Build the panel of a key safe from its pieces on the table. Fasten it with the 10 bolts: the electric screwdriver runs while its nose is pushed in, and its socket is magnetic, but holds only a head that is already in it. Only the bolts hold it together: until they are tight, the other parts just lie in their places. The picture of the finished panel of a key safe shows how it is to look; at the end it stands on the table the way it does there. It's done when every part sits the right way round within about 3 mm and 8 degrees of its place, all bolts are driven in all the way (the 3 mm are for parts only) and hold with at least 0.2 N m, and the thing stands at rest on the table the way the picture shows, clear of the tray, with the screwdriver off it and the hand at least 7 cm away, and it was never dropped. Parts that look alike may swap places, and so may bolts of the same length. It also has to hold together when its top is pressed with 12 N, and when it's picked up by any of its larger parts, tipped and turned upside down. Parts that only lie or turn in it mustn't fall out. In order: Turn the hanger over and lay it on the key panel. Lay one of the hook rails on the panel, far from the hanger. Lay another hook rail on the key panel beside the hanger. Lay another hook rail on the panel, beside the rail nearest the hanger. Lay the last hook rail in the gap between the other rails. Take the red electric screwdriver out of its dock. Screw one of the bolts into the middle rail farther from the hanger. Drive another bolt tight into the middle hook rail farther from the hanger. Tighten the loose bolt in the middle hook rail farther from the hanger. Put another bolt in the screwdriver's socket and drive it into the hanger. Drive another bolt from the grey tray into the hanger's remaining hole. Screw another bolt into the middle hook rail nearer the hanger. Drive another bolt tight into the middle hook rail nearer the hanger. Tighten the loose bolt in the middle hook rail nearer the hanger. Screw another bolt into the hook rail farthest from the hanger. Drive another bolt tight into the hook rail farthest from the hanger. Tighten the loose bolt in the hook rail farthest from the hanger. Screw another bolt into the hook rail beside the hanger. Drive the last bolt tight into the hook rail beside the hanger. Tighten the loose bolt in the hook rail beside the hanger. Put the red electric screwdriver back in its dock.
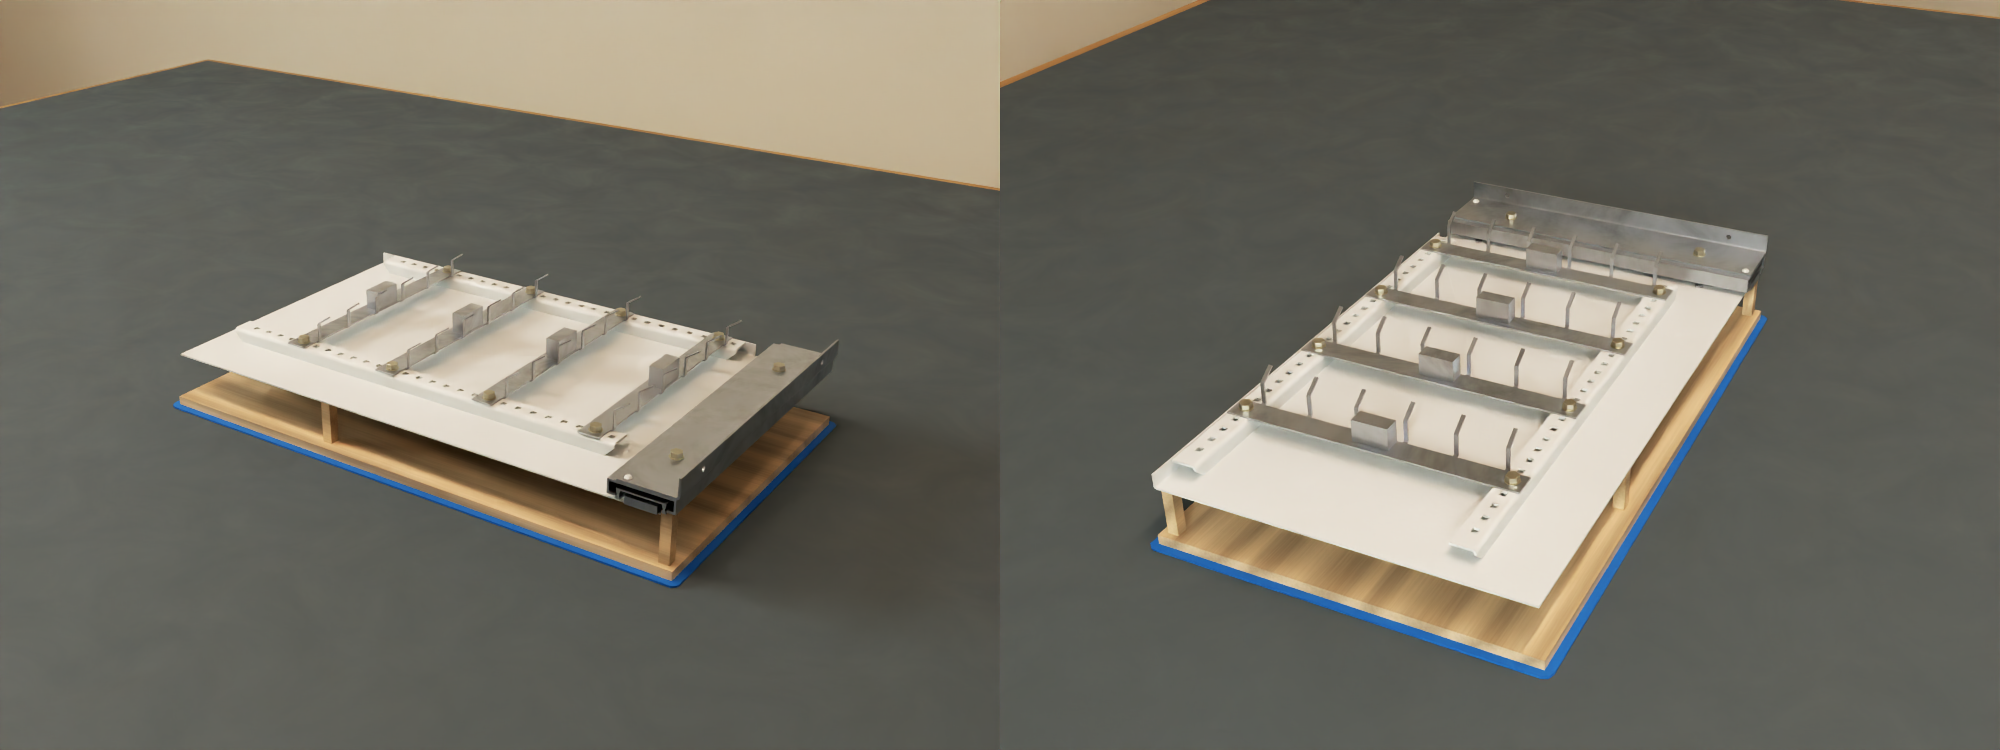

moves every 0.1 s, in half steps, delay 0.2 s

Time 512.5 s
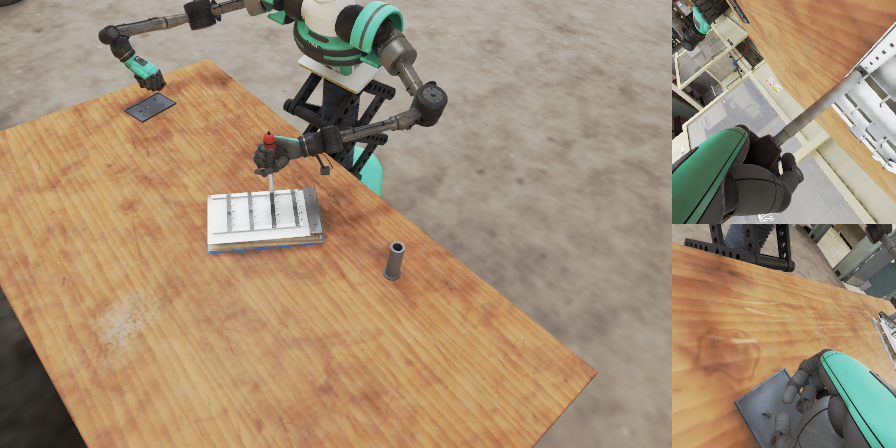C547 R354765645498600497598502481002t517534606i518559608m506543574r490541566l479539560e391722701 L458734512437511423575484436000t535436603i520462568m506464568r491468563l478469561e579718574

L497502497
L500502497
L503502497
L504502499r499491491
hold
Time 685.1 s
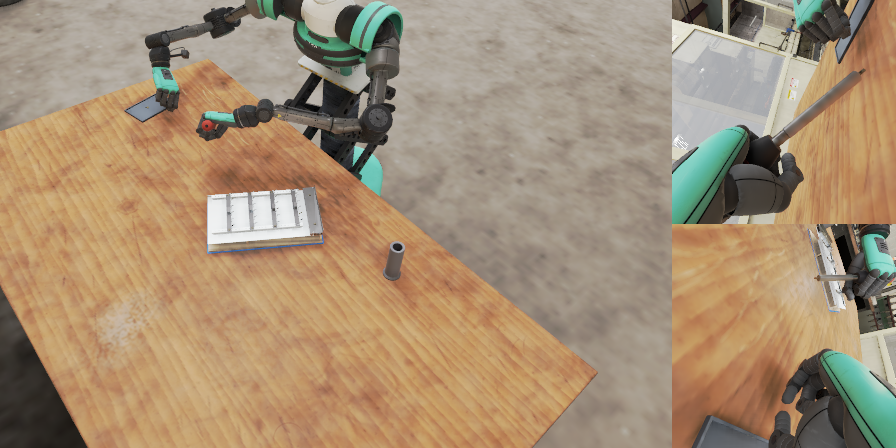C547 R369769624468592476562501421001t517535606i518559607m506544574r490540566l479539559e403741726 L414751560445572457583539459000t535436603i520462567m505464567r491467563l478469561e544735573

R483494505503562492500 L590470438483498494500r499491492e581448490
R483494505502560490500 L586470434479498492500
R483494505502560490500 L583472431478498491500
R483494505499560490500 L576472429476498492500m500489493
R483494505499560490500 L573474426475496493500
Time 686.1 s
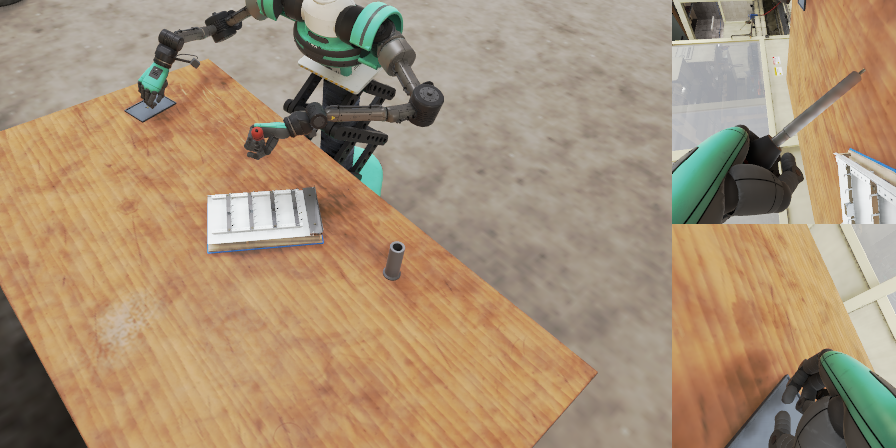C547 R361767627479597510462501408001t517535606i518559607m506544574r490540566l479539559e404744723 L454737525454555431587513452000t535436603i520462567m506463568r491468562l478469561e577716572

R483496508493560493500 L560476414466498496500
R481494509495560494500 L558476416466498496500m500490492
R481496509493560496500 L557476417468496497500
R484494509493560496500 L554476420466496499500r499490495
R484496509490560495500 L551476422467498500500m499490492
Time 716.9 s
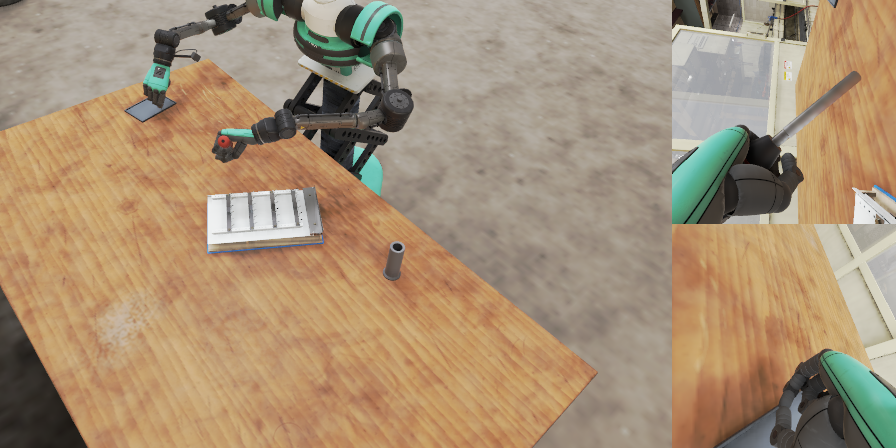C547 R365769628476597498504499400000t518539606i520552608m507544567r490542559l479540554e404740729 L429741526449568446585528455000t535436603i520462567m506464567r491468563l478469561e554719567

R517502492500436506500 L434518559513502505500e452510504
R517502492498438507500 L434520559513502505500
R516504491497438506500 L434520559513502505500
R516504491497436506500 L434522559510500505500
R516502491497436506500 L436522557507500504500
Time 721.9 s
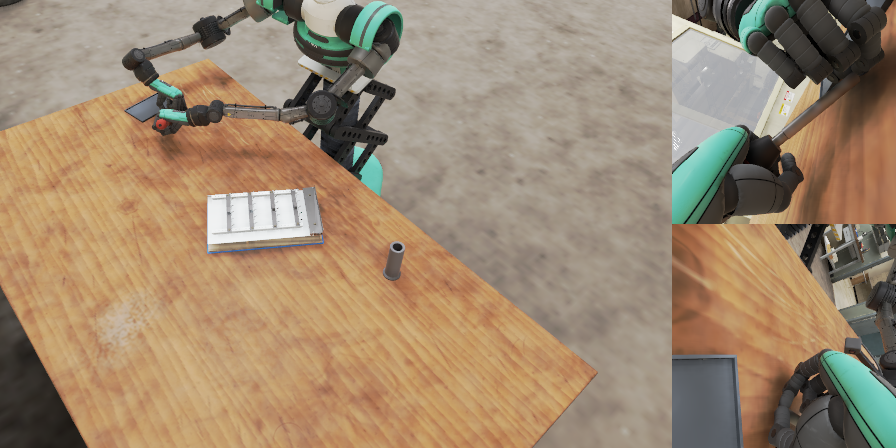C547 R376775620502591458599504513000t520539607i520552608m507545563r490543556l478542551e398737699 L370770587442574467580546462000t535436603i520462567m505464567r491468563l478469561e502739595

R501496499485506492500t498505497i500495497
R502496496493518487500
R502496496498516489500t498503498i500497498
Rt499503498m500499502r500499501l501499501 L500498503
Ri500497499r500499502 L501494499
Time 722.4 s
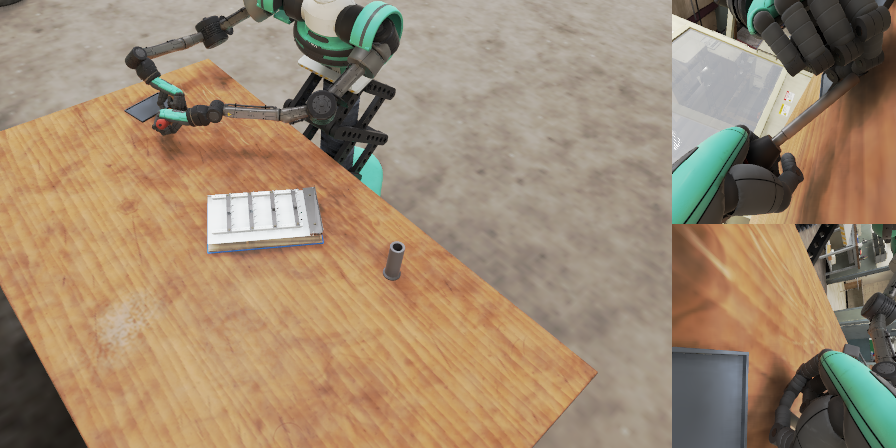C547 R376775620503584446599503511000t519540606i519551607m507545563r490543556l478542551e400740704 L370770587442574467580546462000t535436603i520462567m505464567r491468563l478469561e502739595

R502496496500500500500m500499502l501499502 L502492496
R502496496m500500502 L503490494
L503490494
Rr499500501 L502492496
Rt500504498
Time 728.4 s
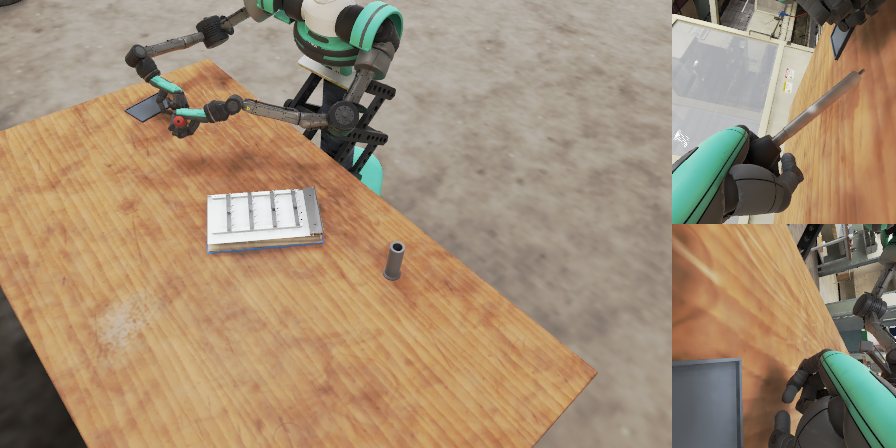C547 R376773620504584445600501508001t518535606i518560608m506543574r490540566l478539560e399740705 L391757568452570448587533464000t535436603i520462567m505464567r491468563l478469561e519741583

R500486508 L584470455478486488500
R501486507 L582468456478484488500
R501486507 L581466455479484489500e556480478
R500486506 L582466453479484489500
R498486507 L582466453478486488500
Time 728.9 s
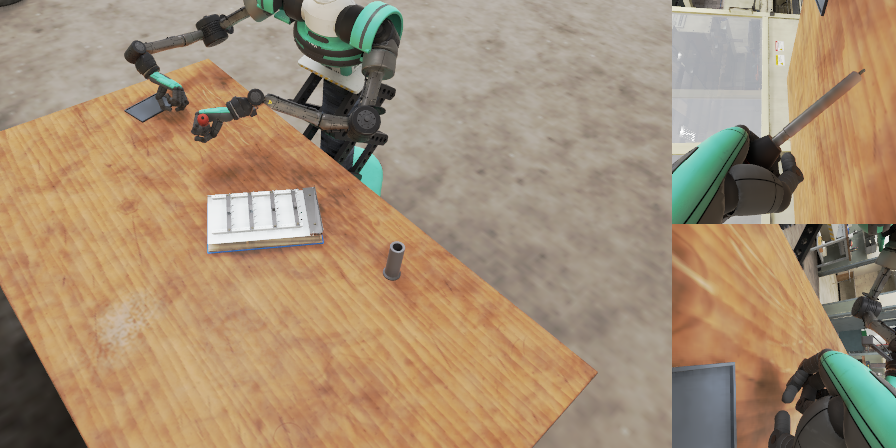C547 R376770622503583445600501508001t518535606i518560608m506543574r490540566l478539560e399739707 L413750556465562430593519470000t535436603i520462567m505464567r490467563l478469561e535739577

R498484507 L584470455478486488500r499490494
R500482506 L585470453479486489500
R500482506 L587470452479484489500
R501480507 L587468452478484488500
R500480508 L585470451479484487500
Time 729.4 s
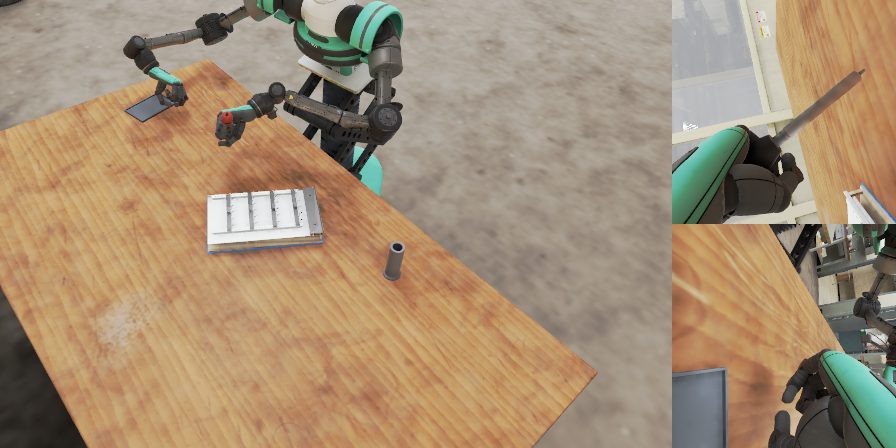C547 R376766623504584445600501508001t518535606i518560608m506543574r490540566l478539560e398738708 L434741543478549416598506479000t535436603i520462567m505464567r491468563l478469561e550734573

R500482508 L587470449479486487500
R500482506 L587470446479486489500e566462501
R500482506 L585470448479486489500
R500484506 L585468451479484489500
R500488506 L585468453481486488500
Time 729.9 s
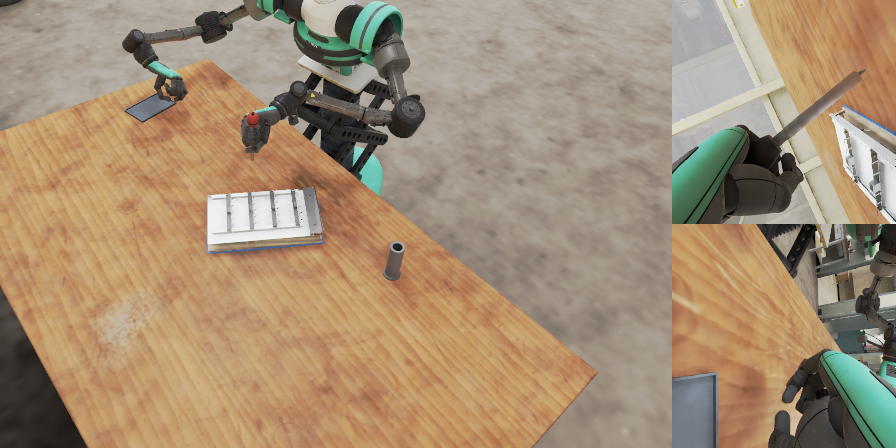C547 R376762625504584445600501508001t518535606i518560608m506543574r490540566l478539560e398737709 L456734530493533406599494491000t535436603i520462567m505464567r491468562l478469561e566727572

R500490506 L578470457482488489500
R500490506 L565476464483490491500
R500490503 L549488473488490492500i500492490
R500490503 L535498481492492494500
R500490503 L520508489
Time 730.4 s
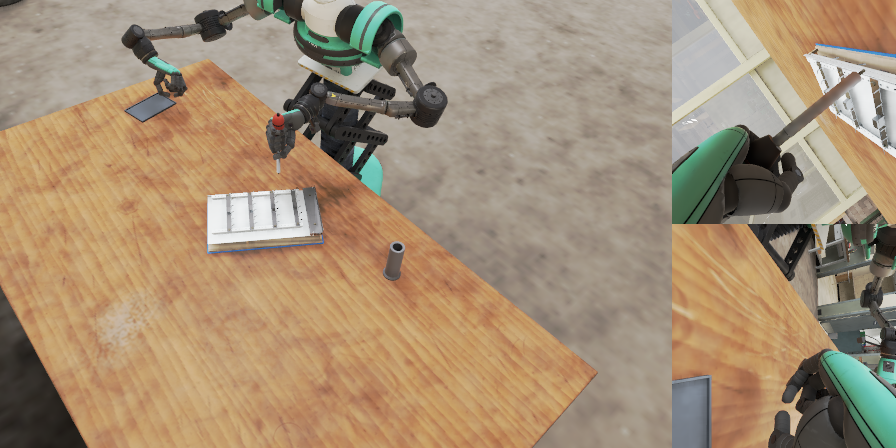C547 R376759626503584445600501508001t518535606i518560608m506543574r490540566l478539560e397736710 L475726520505518402599485502000t535436603i520462567m505464567r491468562l478469561e580719575

R500490506 L510512496
L503510500
hold
hold
hold
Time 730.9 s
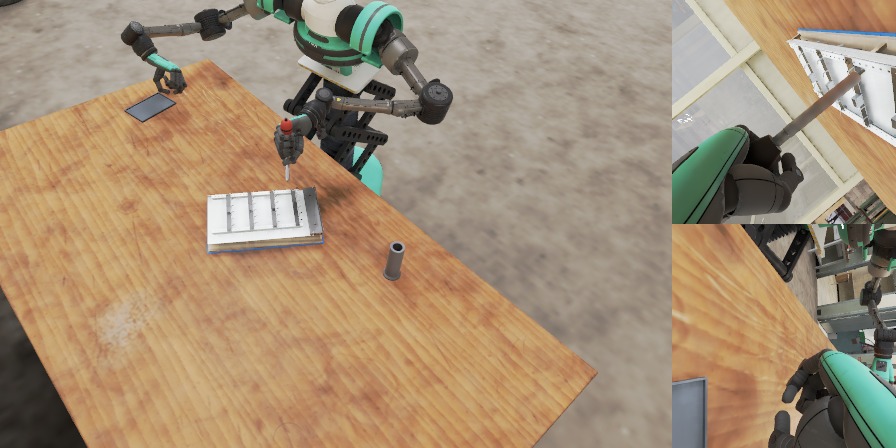C547 R376757627504584445600501508001t518535606i518560608m506543574r490540566l478539560e397736710 L481727516510512401598482507000t535436603i520462567m505464567r491468562l478469561e584717576

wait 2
R500498500
Li501492489
hold
Ll501492487
L501498499
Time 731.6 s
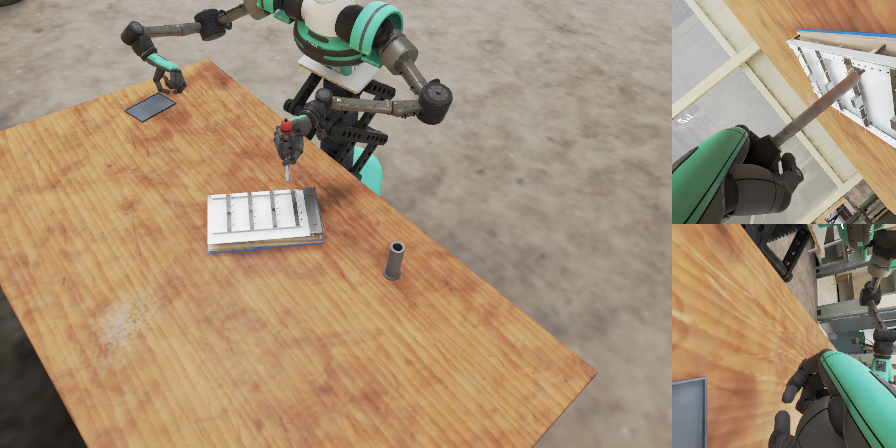C547 R376757627504584445600501508001t518535606i518560608m506543574r490540566l478539560e397736710 L481728516510512401598482507000t535436603i520462567m505464567r491468562l478469561e584718576

L510498490r499489495
L518500481
L522504480
L516508485
L510512493
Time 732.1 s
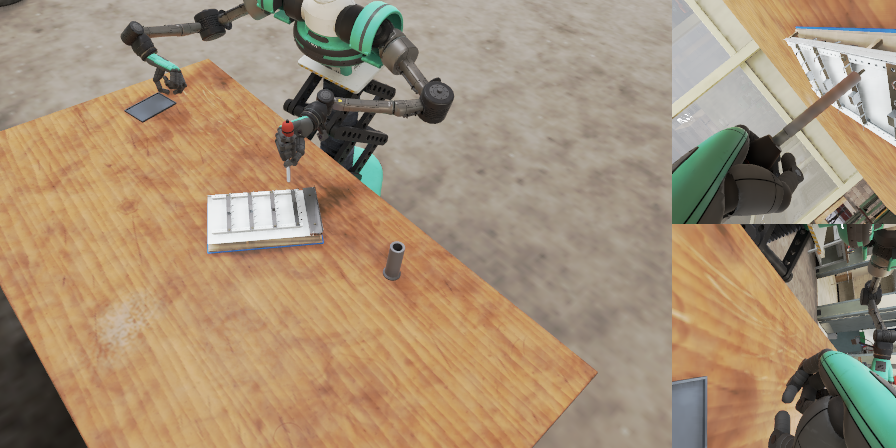C547 R376757627504584445600501508001t518535606i518560608m506543574r490540566l478539560e397736710 L483728514510512401598482507000t535436603i520462567m505464567r491467563l478469561e585717577

L503514497
L500514500
L500512500501500501500
Lm500490492
Ll500492488
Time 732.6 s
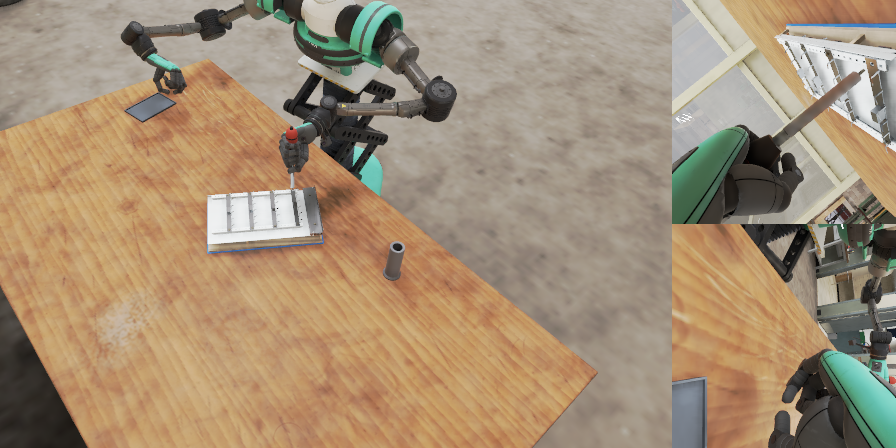C547 R376757627504584445600501508001t518535606i518560608m506543574r490540566l478539560e397736710 L485731512510512401598482507000t535436603i520462567m505464567r491467563l478469561e586716578

L501498501500500500500
hold
hold
Li500492489
hold
Lr498490494
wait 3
L503496503
hold
L501498501
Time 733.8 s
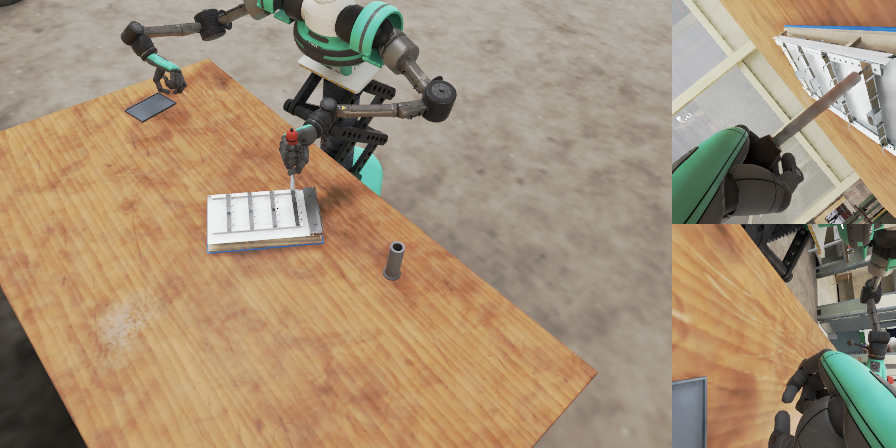C547 R376757627504584445600501508001t518535606i518560608m506543574r490540566l478539560e397736710 L485732512510512401598483507000t535436603i520462567m506464567r491468562l478469561e587716578

hold
hold
Li501492489
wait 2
L501498501
L501500501
L501504501
Lr499489495
L500504503
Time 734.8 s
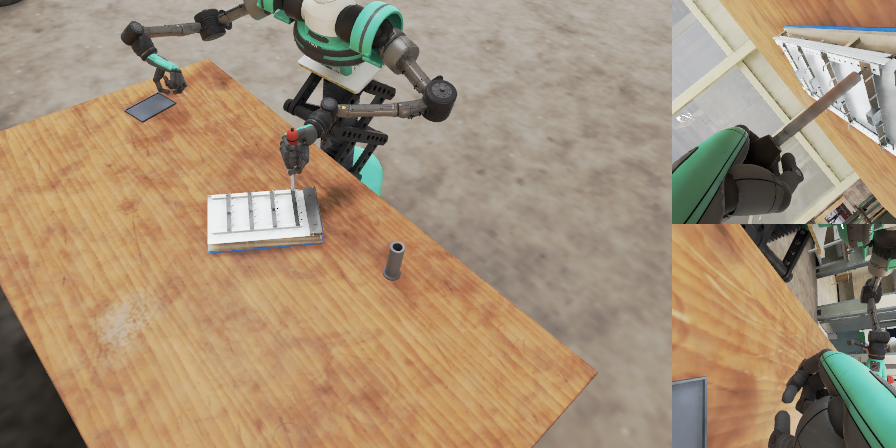C547 R376757627504584445600501508001t518535606i518560608m506543574r490540566l478539560e397736710 L486732512510512401598483507000t535436603i520462567m506464567r491468562l478469561e587716578

hold
hold
L500498500
hold
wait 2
L500500500
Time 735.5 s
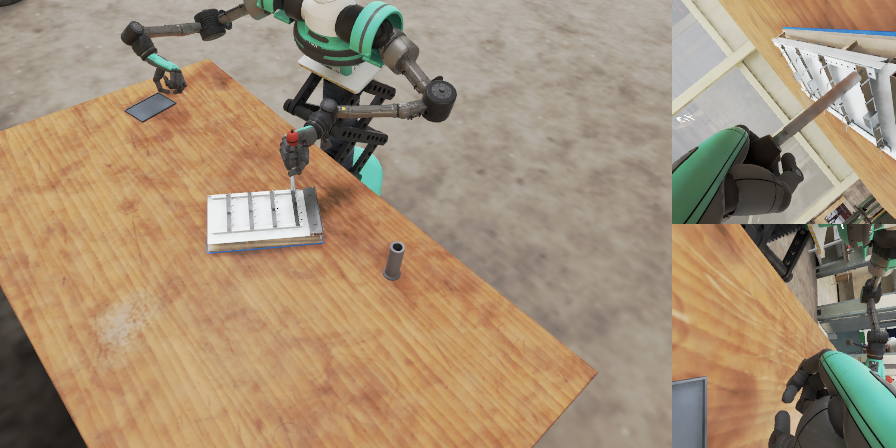C547 R376757627504584445600501508001t518535606i518560608m506543574r490540566l478539560e397736710 L485733512510512401598483507000t535436603i520462567m506464567r491467563l478469561e587717578

L500502500m499490493
L500504500r499490494
L500502500
L499500499
L500500497
L503500497m500490492
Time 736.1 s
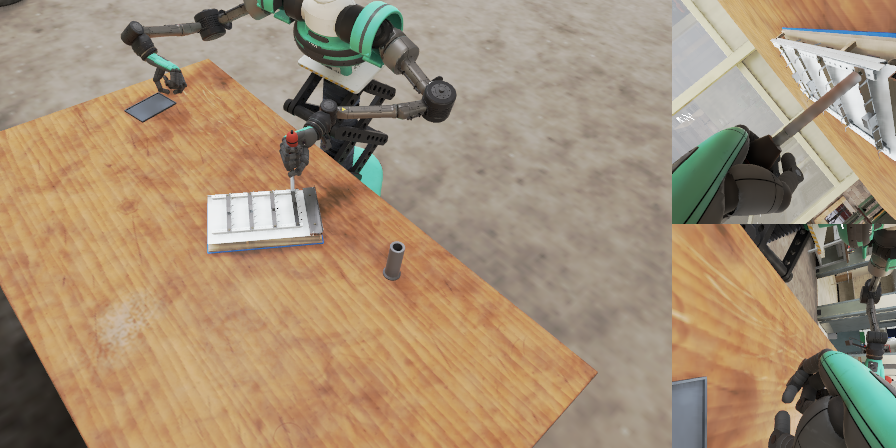C547 R376757627504584445600501508001t518535606i518560608m506543574r490540566l478539560e397736710 L485734512509512401598483507000t535436603i520462567m505464567r491468562l478469561e587717578

L506500497i500492489
L506500500
L506500503
L504500504
L501500504
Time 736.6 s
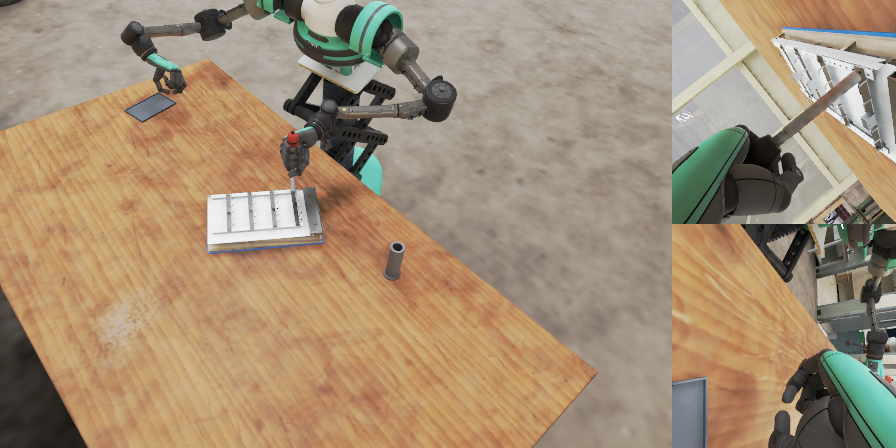C547 R375757627504584445600501508001t518535606i518560608m506543574r490540566l478539560e397736710 L486734512509513401598483507000t535436603i520462567m505464567r491468562l478469561e587717578

L497500503r498490495
L494500503
L496500501
L497500500
L500500497
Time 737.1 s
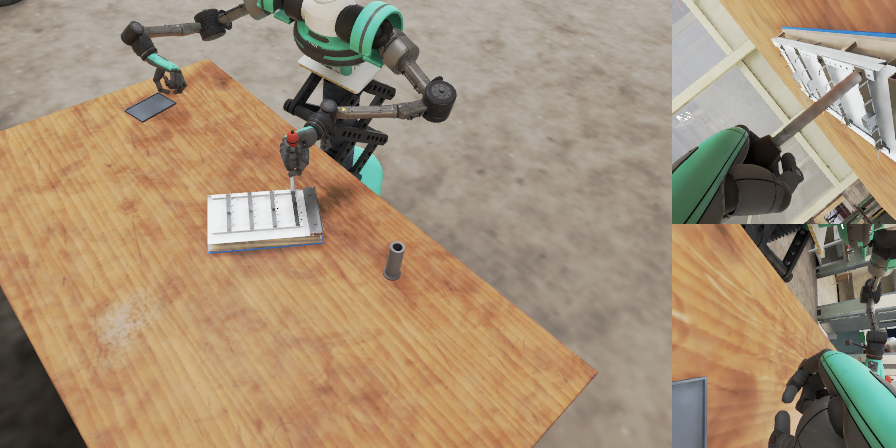C547 R376757627504584445600501508001t518535606i518560608m506543574r490540566l478539560e397736710 L485734512510512401598483508000t535436603i520462567m505464567r491468563l478469561e587717578

L502500496
L503498497i501492489
L504498499
L506498500
L504498502
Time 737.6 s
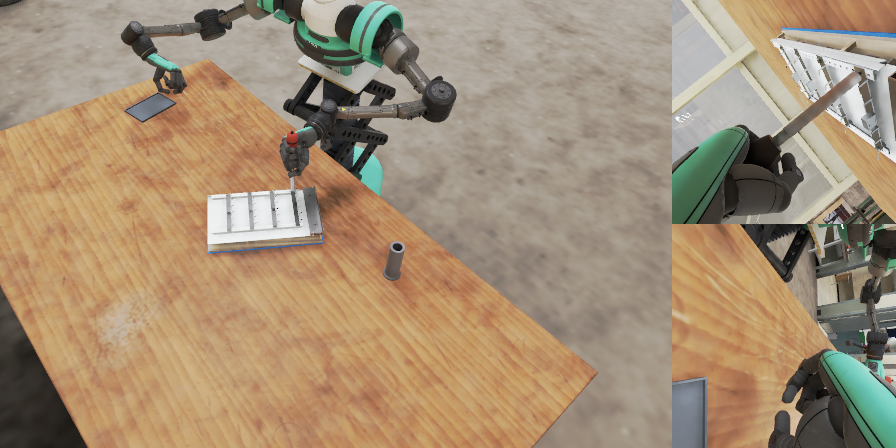C547 R376757627504584445600501508001t518535606i518560608m506543574r490540566l478539560e397736710 L485734511509513401598483507000t535436603i520462567m505464567r490468563l478469561e587717578

L501500504
L500500506
L498500504
L499500501
L497500500
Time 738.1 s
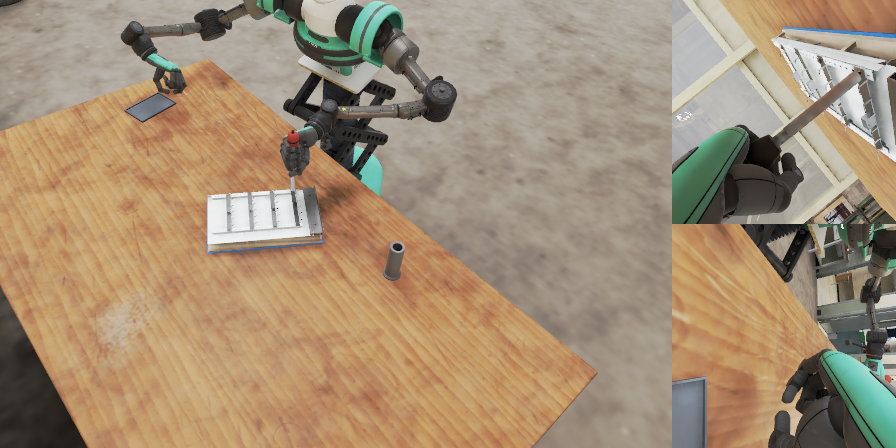C547 R376757627504584445600501508001t518535606i518560608m506543574r490540566l478539560e397736710 L486734512510512401598483508000t535436603i520462567m505464567r490468563l478469561e587717578

L499500499
Lr499490495
L501500499
L503500497
hold
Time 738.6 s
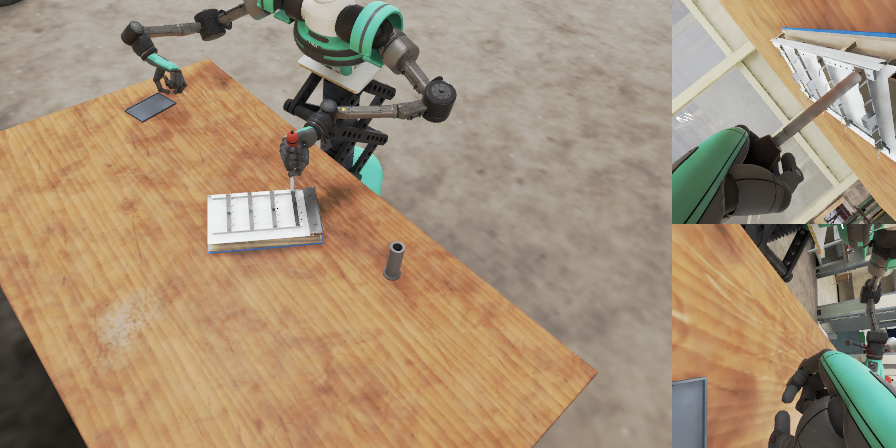C547 R376757627504584445600501508001t518535606i518560608m506543574r490540566l478539560e397736710 L485734512510512401598483507000t535436603i520462567m505464567r491468563l478469561e587717578

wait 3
Ll501492487
hold
hold
L500500500
L500504500
L500508500
L500510500
hold
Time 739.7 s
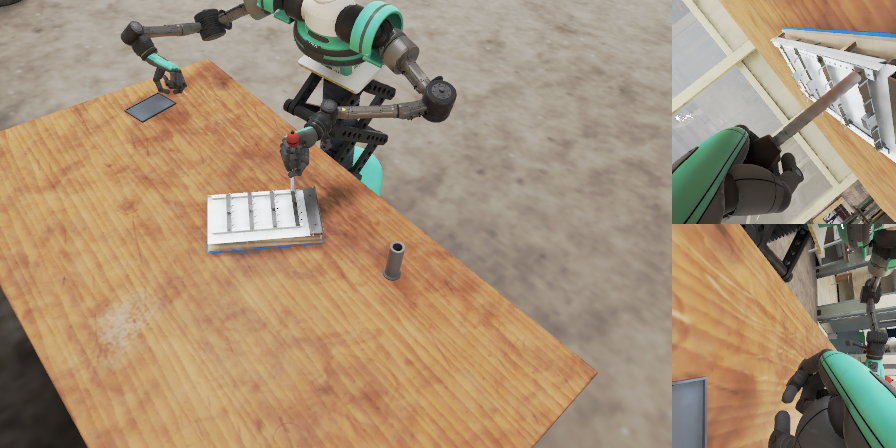C547 R376757627504584445600501508001t518535606i518560608m506543574r490540566l478539560e397736710 L486734511510513401598483507000t535436603i520462567m505464567r491468563l478469561e587717578

L501508499
hold
L501508499
Ll500492488
L500508500
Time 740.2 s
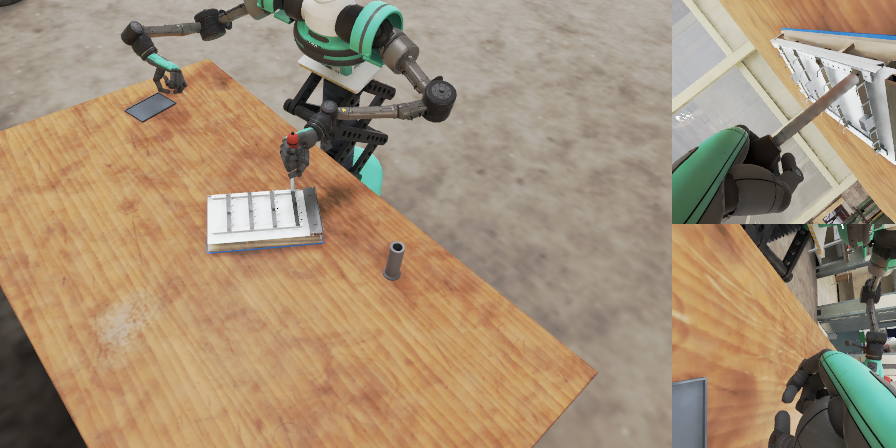C547 R376757627504583445600501508001t518535606i518560608m506543574r490540566l478539560e397736710 L486735511509513401598483507000t535436603i520462567m505464567r491468563l478469560e587717578

L500508500
hold
L500508500
hold
hold
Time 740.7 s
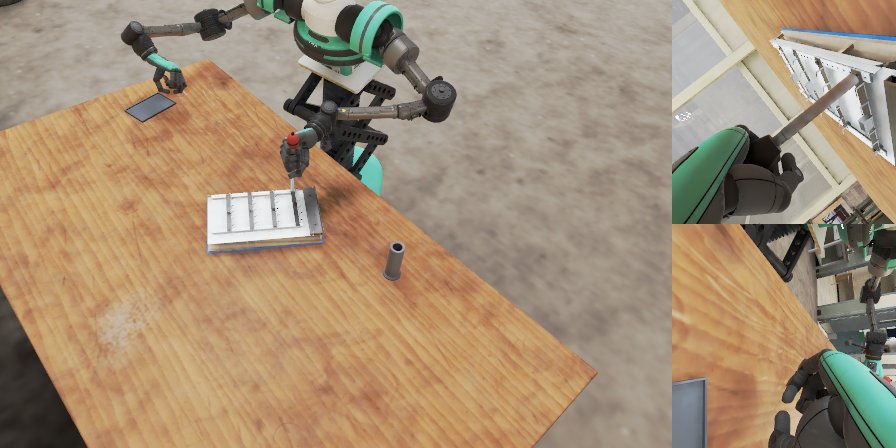C547 R376757627504583445600501508001t518535606i518560608m506543574r490540566l478539560e397736710 L486735511510513401598483507000t535436603i520462567m505464567r491468563l478469561e587717578

L500508500
L500510500
hold
hold
Lr499490494
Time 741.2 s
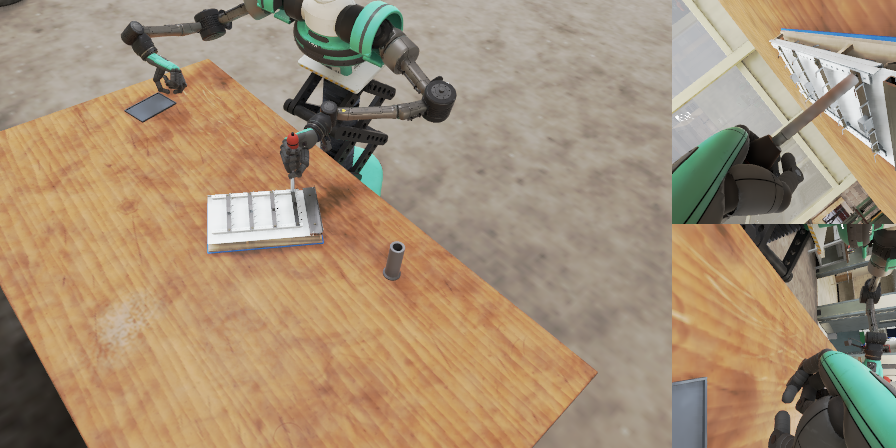C547 R376757627504583445600501508001t518535606i518560608m506543574r490540566l478539560e397736710 L486735511510513401598483507000t535436603i520462567m505464567r491468563l478469561e587717578

hold
hold
hold
L500508500
Li500492488
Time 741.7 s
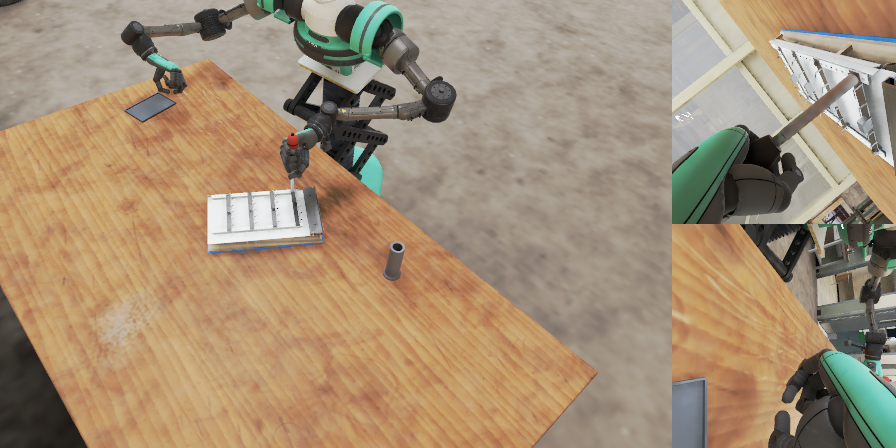C547 R376757627504583445600501508001t518535606i518560608m506543574r490540566l478539560e397736710 L486735511510513401598483507000t535436603i520462567m505464567r491468562l478469561e587717578

L500510500
hold
hold
Lr499489495
hold
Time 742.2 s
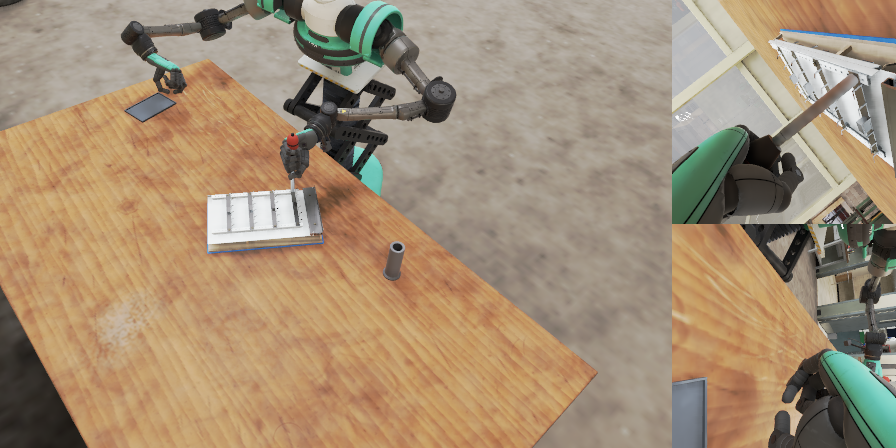C547 R376757627504583445600501508001t518535606i518560608m506543574r490540566l478539560e397736710 L486736511510513401598484507000t535436603i520462567m505464567r491468562l478469560e587717578

hold
Le499552517
L501504499i501492489l501491488
L503502500
L501492501
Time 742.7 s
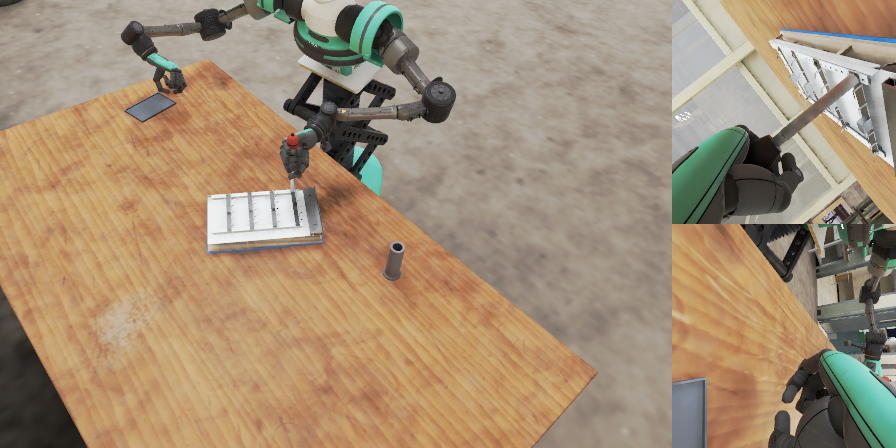C547 R376757627504583445600501508001t518535606i518560608m506543574r490540566l478539560e397736710 L486736511510513401598483507000t535436603i520462567m505464567r491468562l478469560e586720579

L503488500
L503484500
L503474500
L501466501i500492489
L500472503l500492488
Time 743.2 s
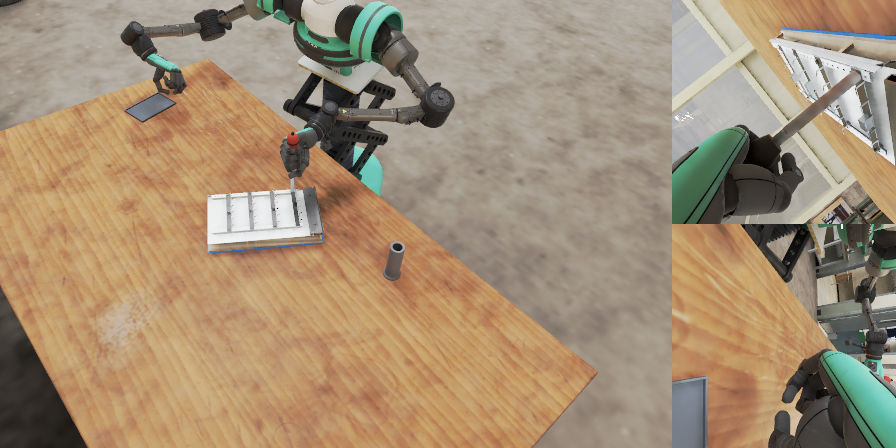C547 R375757627504584445600501508001t518535606i518560608m506543574r490540566l478539560e397736710 L486735511510513401598483507000t535436603i520462567m505464567r491467563l479469561e587723580

L499478501r498490495
hold
hold
hold
hold
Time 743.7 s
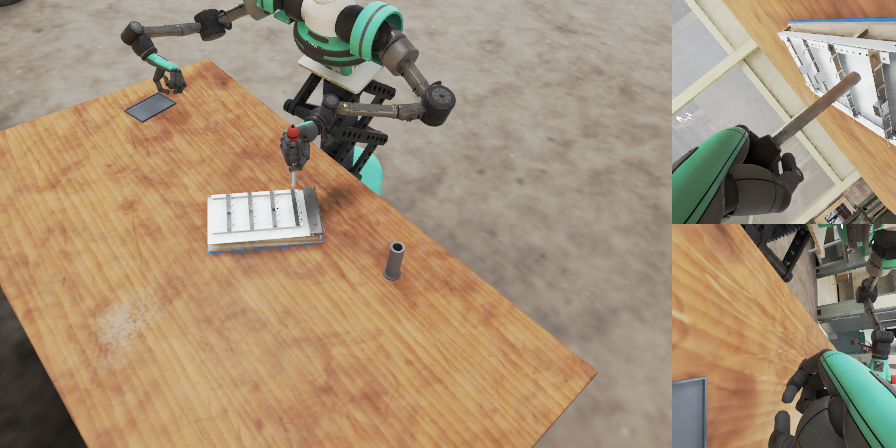C547 R376757627504584445600501508001t518535606i518560608m506543574r490540566l478539560e397736710 L486729511510512401598483507000t535436603i520462567m505464567r491468563l478469561e587721580

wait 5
L500486494506500495500i501492489
L496468484512502486500
L492448471516506477500
L490442463522512468500
L490454457527524467500
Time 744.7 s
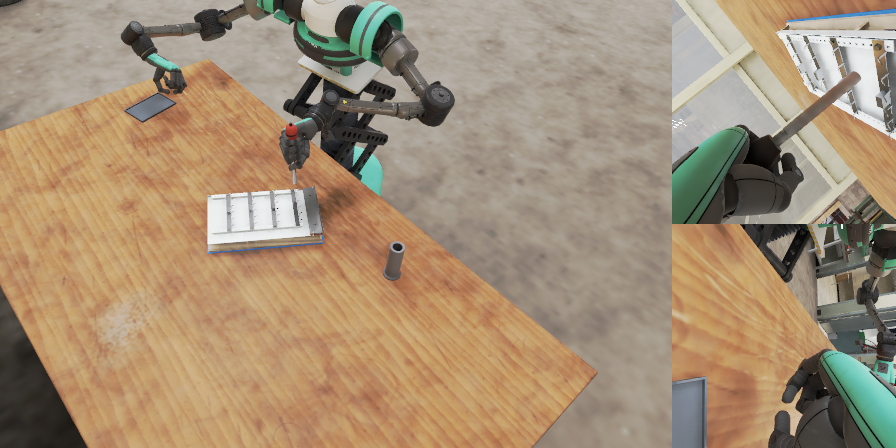C547 R376757627504584445600501508001t518535606i518560608m506543574r490540566l478539560e397736710 L485725509510516402597476506000t535436603i520462567m505464567r491468563l478469561e585721578

L490476457528536474500
L494492456524546488500
L494496456518552502500m500489493
L497500456509554516500
L497508459502552526500
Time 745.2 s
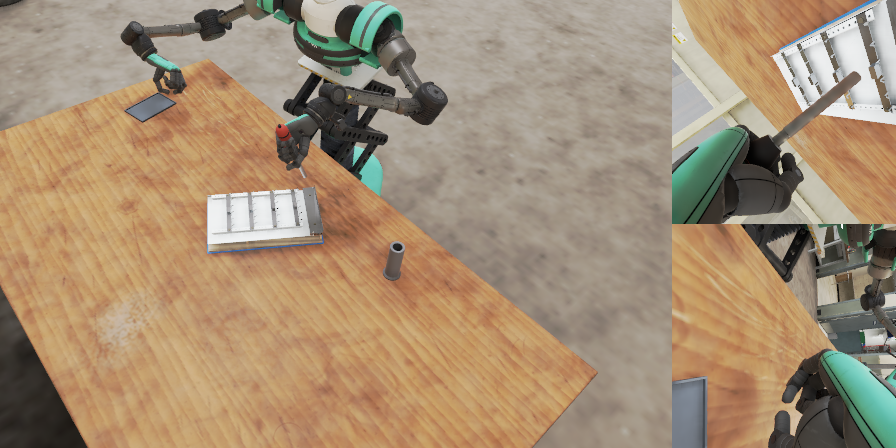C547 R375757627504584445600501508001t518535606i518560608m506543574r490540566l478539560e397736710 L482719500493533406588458478000t535436603i520462567m505464567r491468563l478469561e578716573

L499528460495546535500
L499546460489540541500
L500554467487530536500
L498544477489522529500
L496526490492512518500
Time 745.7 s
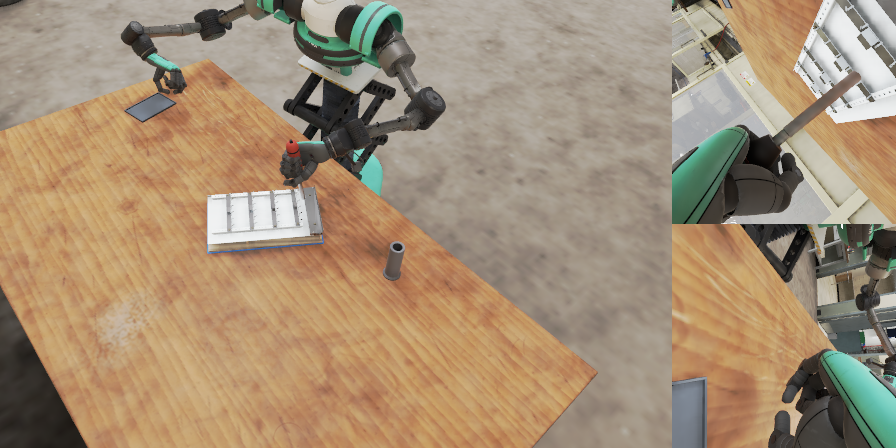C547 R376757627504584445600501508001t518535606i518560608m506543574r490540566l478539560e397736710 L479723490448526418578476443000t535436603i520462567m506463568r491468563l478469561e578721574

L497510497m500490492
hold
hold
hold
Lm499490492
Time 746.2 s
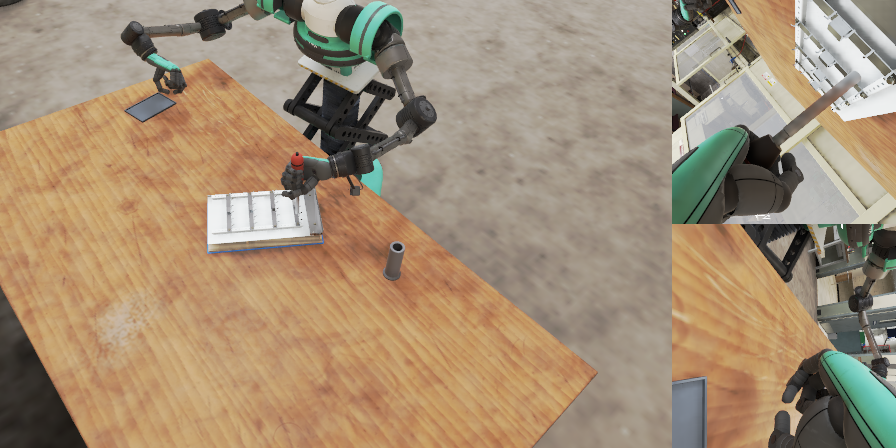C547 R376757627504584445600501508001t518535606i518560608m506543574r490540566l478539560e397736710 L479729487437513423575484436000t535436603i520462567m506464567r491468563l478469561e573730575

hold
L501498501
hold
L501498499
L502498487i500492489
L501498477
L501500475
L502502479
L503508489
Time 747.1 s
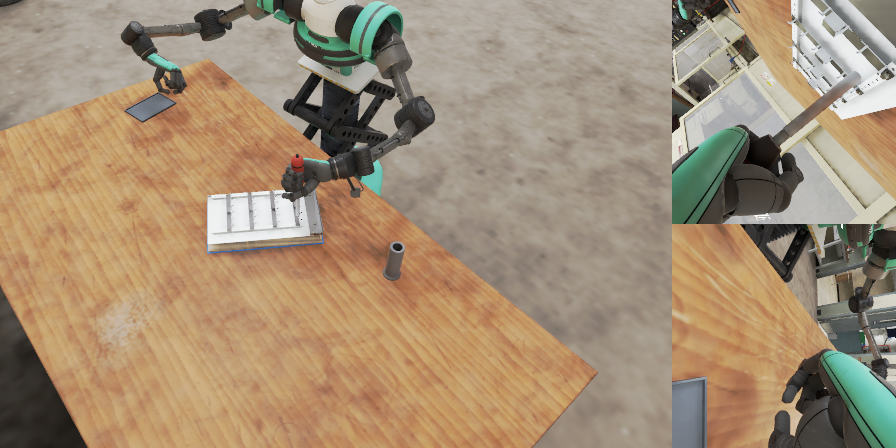C547 R376757627504584445600501508001t518535606i518560608m506543574r490540566l478539560e397736710 L479729484437513423575483436000t535436603i520462567m505464567r491468563l478469561e571730575

L503512497
L501514501
L501514501l500492488
hold
Lr499489495
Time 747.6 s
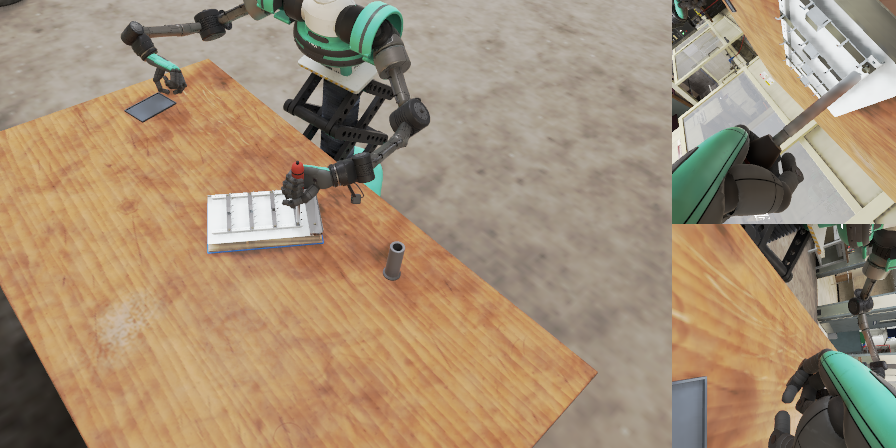C547 R376757627504584445600501508001t518535606i518560608m506543574r490540566l478539560e397736710 L479732481437513423575483436000t535436603i520462567m505464567r491468563l478469561e568730574

hold
hold
hold
L499498501
hold
hold
L500498500
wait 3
Li501492490l500492487
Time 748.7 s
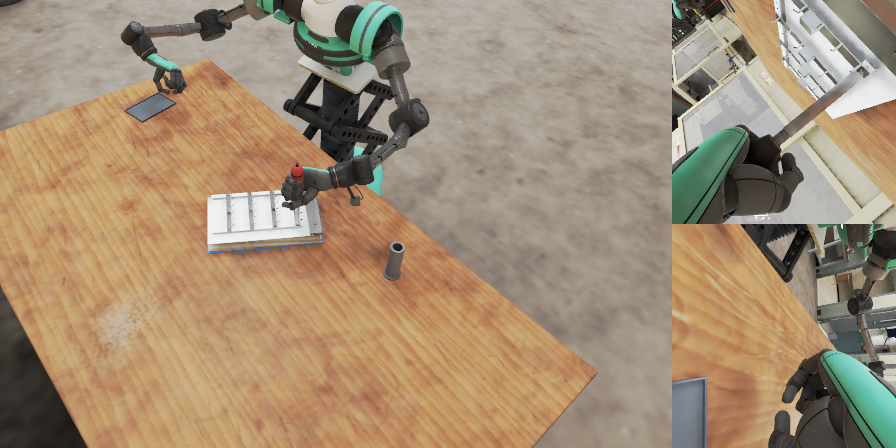C547 R376757627504584445600501508001t518535606i518560608m506543574r490540566l478539560e397736710 L479733481438513423575483436000t535436603i520462567m505464567r491467563l478469561e567731574

L501504501
L501510501m500490493
L500516500
L499520499
Ll501492487
L499514499
L499512499
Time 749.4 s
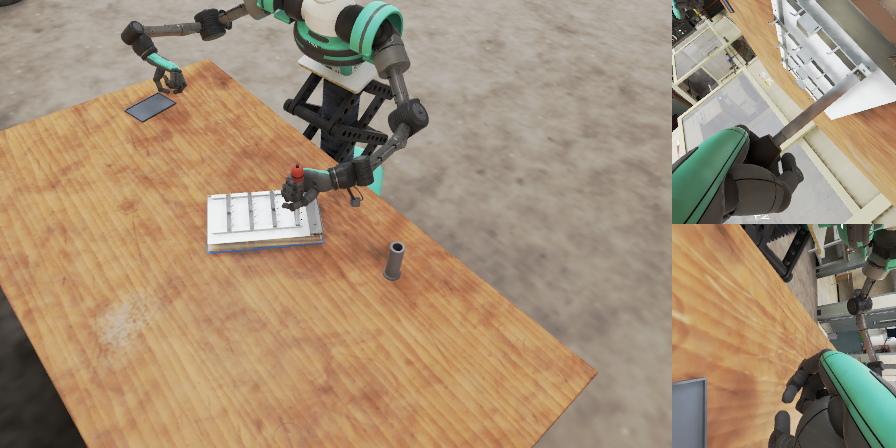C547 R376757627504583445600501508001t518535606i518560608m506543574r490540566l478539560e397736710 L479735481438513423575484436000t535436603i520462567m506463567r491467563l478469561e567731574

L499512499m500490492
L500514500i500492489
Lr499490494
L500510500
L501510501
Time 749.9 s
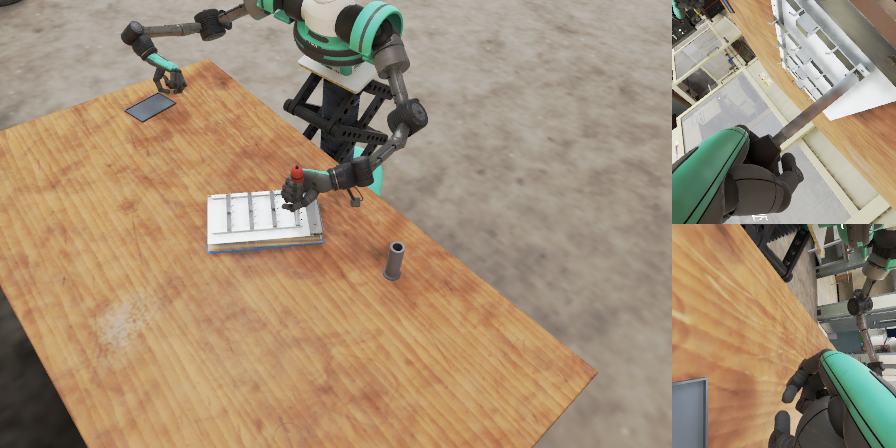C547 R376757627504583445600501508001t518535606i518560608m506543574r490540566l478539560e397736710 L479735481438514423575484436000t535436603i520462567m506463567r491467563l478469561e566731574

L500512503
L499512501
hold
L497512500
hold
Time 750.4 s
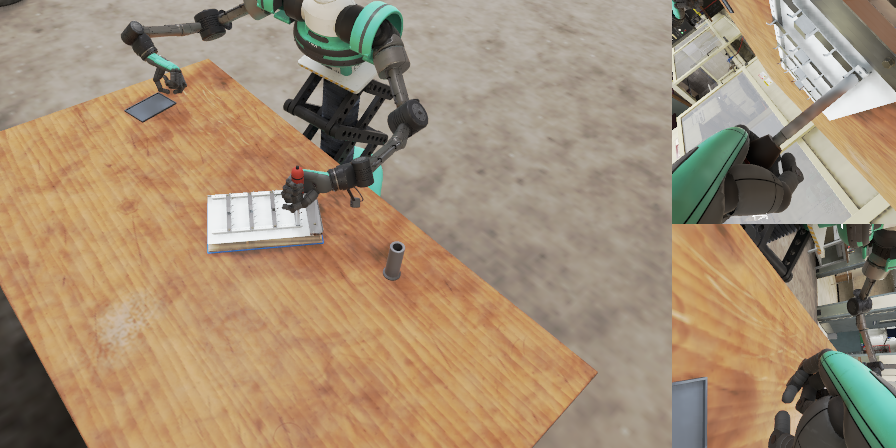C547 R376757627504583445600501508001t518535606i518560608m506543574r490540566l478539560e397736710 L479735481438513423575484436000t535436603i520462567m506464567r491468562l478469560e566732574

Lr498489495
L499512499
L500512497
L500512500
hold
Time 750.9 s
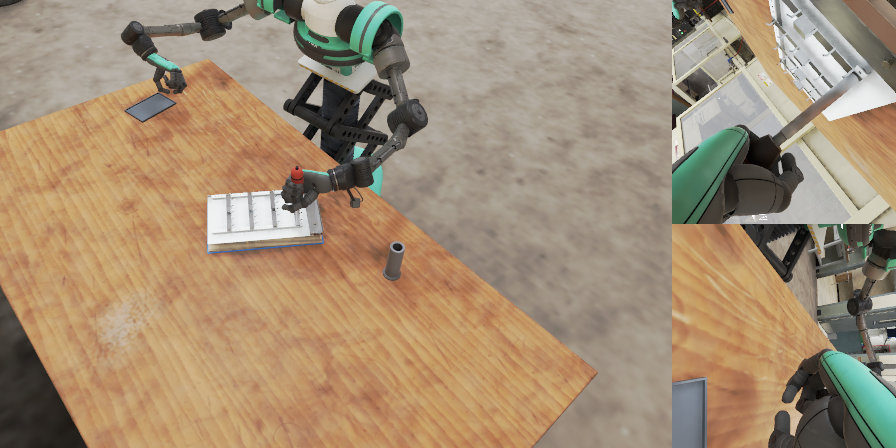C547 R376757627504583445600501508001t518535606i518560608m506543574r490540566l478539560e397736710 L479735481438514423575484436000t535436603i520462567m506464567r491468562l478469561e566732574

L500512500i501492489
hold
L500514500
Lm499490493
hold
